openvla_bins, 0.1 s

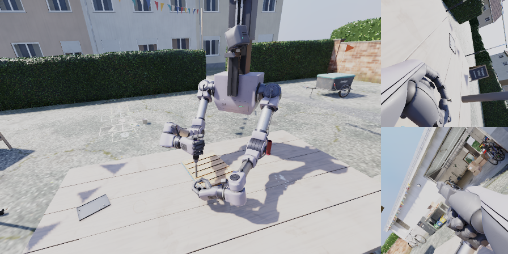R 87 63 815, 98 -15 11, 15 34 -93, 0, tips 65 96 80, 21 35 64, 5 32 59, -11 29 54, -27 37 67. L 31 282 905, -49 -40 78, 78 -60 18, 0, tips 15 -41 108, 21 -52 109, 5 -44 67, -12 -42 59, -28 -39 54. Base. Camera 734, -5 -91 -41

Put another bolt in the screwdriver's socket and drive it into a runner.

128 128 128 128 128 128 0 128 128 128 128 128 128 128 128 128 128 128 128 128 128 128 128 127 128 128 129 130 0 128 128 128 128 129 128 128 128 128 128 128 128 128 128 128 128 128 128
